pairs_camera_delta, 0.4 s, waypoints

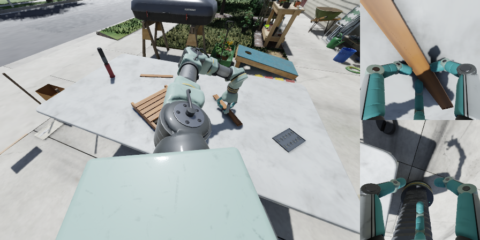R 632 394 264, 0 63 77, -51 66 -54, 66, tips 0 -41 143, 36 21 143, -35 21 143. L 300 -71 803, 1 64 77, 94 -26 21, 37, tips 0 30 133, 20 -14 131, -20 -14 131. Base. Head 85 50. Camera 1348, 0 -63 -77

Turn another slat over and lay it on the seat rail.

R: position x=+0 y=+0 z=+0 rotation rx=-0.1 ry=+0.0 rz=+0.0 grip=-1 thumb thumb_x=+0 thumb_y=+0 thumb_z=+0 index index_x=+0 index_y=+0 index_z=+0 middle middle_x=+0 middle_y=+0 middle_z=+0 | L: position x=+1 y=-13 z=-16 rotation rx=+0.0 ry=+0.0 rz=+0.1 grip=-15 thumb thumb_x=+0 thumb_y=-8 thumb_z=-3 index index_x=-3 index_y=+5 index_z=-2 middle middle_x=+3 middle_y=+5 middle_z=-2 | base forward=+0 left=+0 turn_left=+0.0
